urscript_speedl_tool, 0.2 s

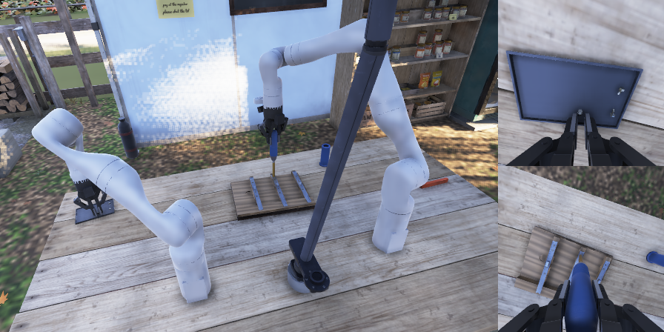R 70 605 1092, 1 100 0, 86 -1 52, 32. L -655 806 922, 12 97 -19, 86 0 52, 10. Camera 1596, -3 56 83, 100 5 0

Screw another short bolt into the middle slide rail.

speedl(in_tool([0.000, 0.000, 0.009, 0.00, 0.00, 0.00]), a=5) # right
rq_move(189) # right
speedl(in_tool([0.000, 0.000, 0.000, 0.00, 0.00, 0.00]), a=5) # left
rq_move(225) # left
